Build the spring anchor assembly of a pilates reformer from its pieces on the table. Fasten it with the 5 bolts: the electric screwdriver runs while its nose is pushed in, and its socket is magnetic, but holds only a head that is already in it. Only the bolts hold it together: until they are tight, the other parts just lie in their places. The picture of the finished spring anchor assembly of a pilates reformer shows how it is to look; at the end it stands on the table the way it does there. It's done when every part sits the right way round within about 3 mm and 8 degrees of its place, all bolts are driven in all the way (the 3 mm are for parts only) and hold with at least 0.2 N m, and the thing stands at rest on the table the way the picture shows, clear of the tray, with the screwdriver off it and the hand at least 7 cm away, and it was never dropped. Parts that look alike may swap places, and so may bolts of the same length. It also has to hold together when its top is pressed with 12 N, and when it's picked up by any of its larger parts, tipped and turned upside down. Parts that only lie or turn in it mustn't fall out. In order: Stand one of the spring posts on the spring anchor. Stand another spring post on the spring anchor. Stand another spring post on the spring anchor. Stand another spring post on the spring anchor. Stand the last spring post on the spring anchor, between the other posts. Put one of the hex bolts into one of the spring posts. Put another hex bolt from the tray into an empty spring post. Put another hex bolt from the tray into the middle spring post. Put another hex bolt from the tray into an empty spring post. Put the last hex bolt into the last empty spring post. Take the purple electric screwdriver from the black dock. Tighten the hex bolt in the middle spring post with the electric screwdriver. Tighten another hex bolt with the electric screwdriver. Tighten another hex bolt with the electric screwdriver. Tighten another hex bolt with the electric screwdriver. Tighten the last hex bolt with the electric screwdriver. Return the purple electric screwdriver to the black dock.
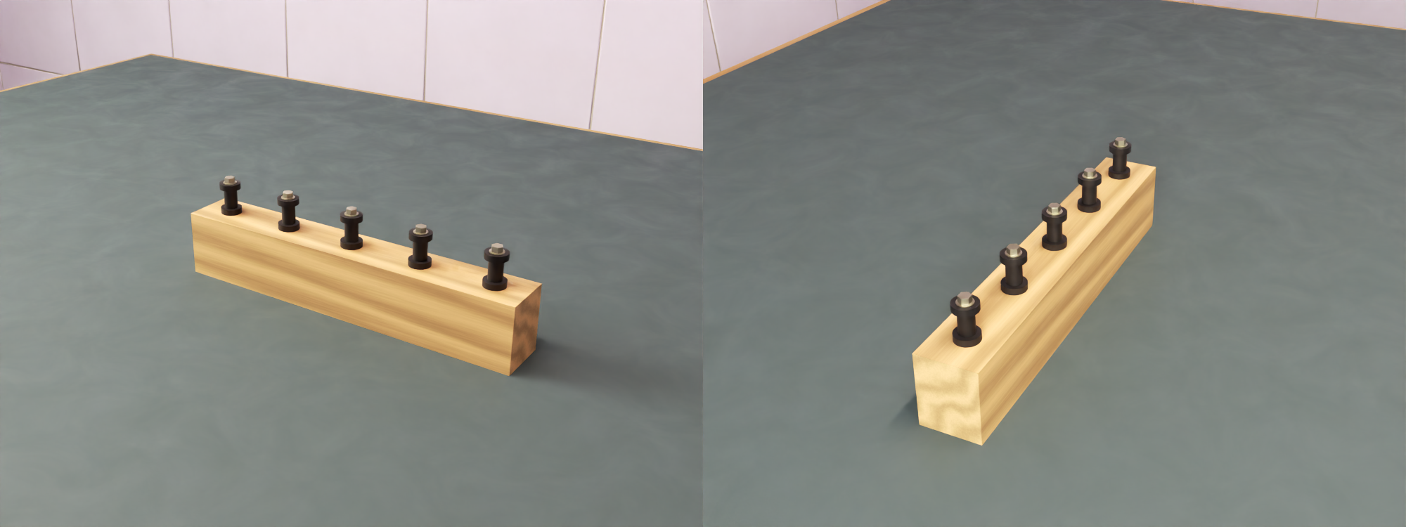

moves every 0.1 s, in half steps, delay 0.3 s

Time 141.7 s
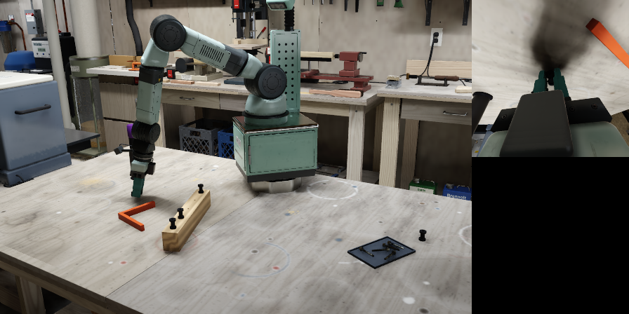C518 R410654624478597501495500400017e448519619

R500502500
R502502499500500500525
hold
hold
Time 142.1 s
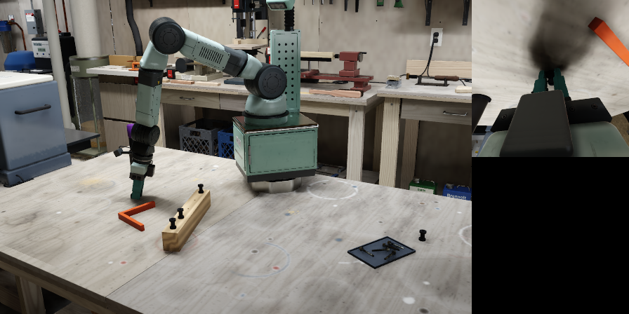C518 R409656624477597501495500400017e447521619

hold
R500500500
hold
hold
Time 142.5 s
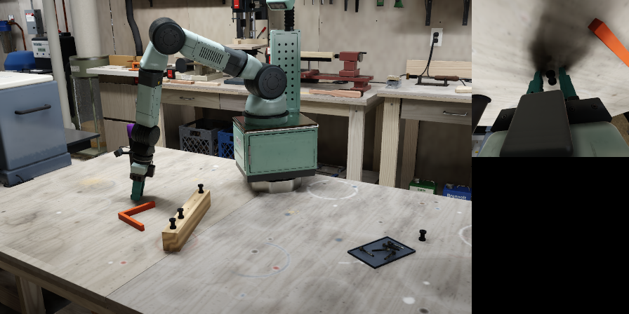C518 R409656624478597501495500400041e447521618

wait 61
R500494500500498500500
R500478500501494502500
R501466497501486502500
R502470496499476503500
R503480498499470505500
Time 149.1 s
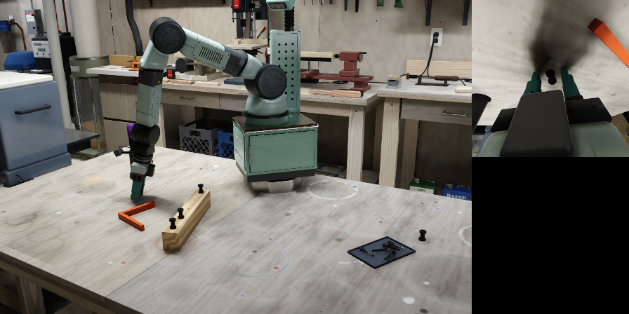C518 R409655624477597501496500400042e447520619

R503486498499466505500
R503488498500464504500
R503490498500464504500
R505492497499462503500
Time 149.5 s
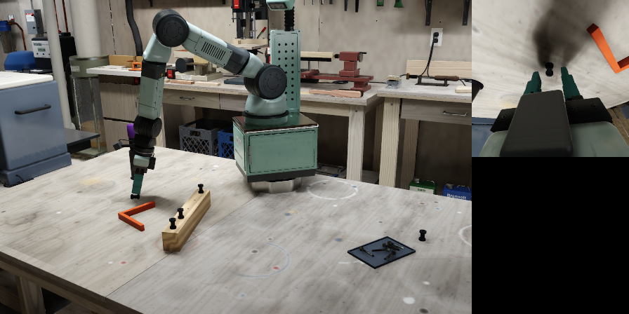C518 R410649623474597496515500401042e450515619

R504494500498462501500e496494521
R504494500498464501500
R505494497500464500500
R508496498500464500514
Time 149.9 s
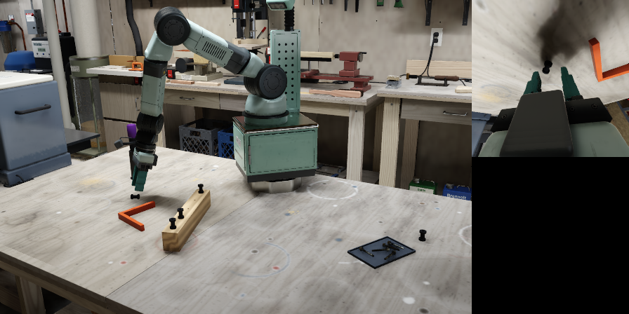C518 R411647622474596488543500410042e451514618

R508496498500464500500
R506496499502464499500
R506496499503464498500
R508496498502464496500
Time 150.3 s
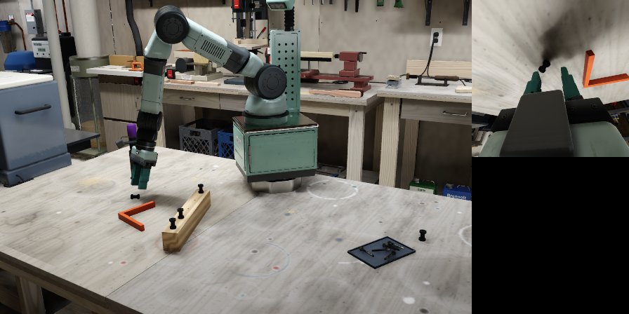C518 R412646622479596481566500425043e450513622

R506498499502464496500
R504500500503464498500
R507500500505464497500
R508498502506466499500
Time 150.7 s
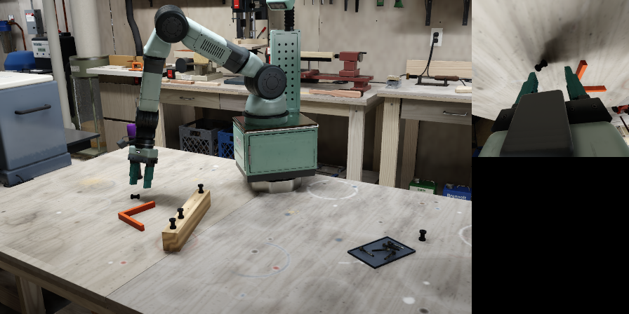C518 R414645622486597478584500446056e450512623

R508498502506466499500
R505498501508464498500
R505500501510464497500
R505500501509464499500
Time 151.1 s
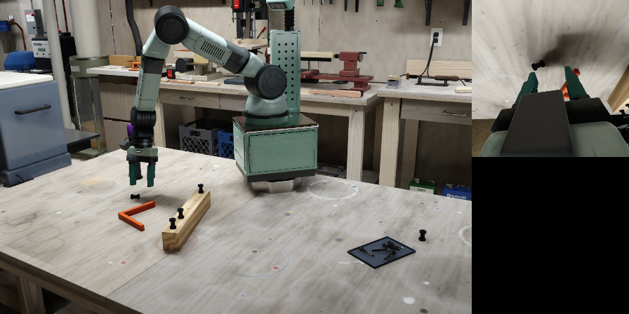C518 R415645622493597479595500468056e450513622

R505500501510466501500
R505500501512466500500
R505502501512464500500
R505500504513466502500
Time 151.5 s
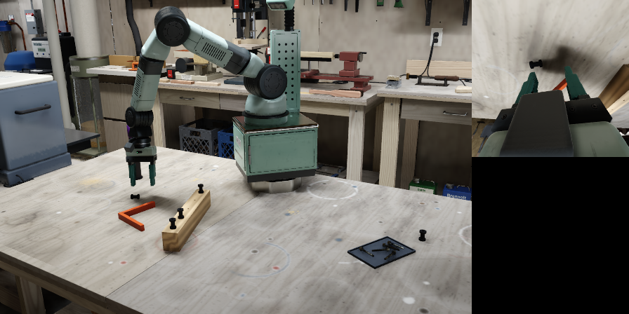C518 R416644622499599485600500498056e451514617

R504500502514466503500
R502500503514466503500
R503502505512468504500
R504502502513468506500
